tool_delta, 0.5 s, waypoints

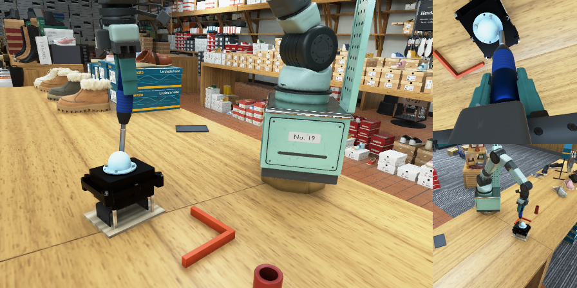R -182 96 639, 5 99 10, -48 -6 88, 34. Camera 389, 1 32 95, 100 -4 0

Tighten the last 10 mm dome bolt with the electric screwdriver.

R485494501495509501490
